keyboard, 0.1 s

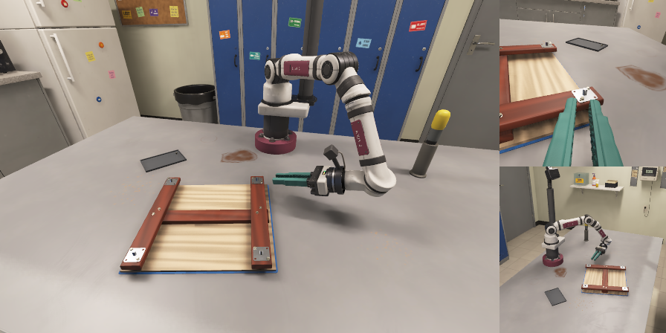R 74 371 537, -86 26 44, 45 0 89, 14. Camera 434, -1 52 85, 100 2 0

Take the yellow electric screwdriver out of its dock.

> d6 r2 w1 k1 e1 l1 z10
